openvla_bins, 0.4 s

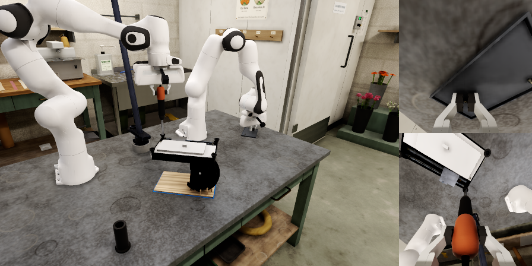R -162 -172 992, -1 92 38, -93 13 -33, 34. L 365 -28 1632, -1 91 41, -89 17 -41, 6. Camera 649, 2 -91 -41

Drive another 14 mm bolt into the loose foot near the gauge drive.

128 128 128 128 128 128 0 128 129 129 128 128 128 67
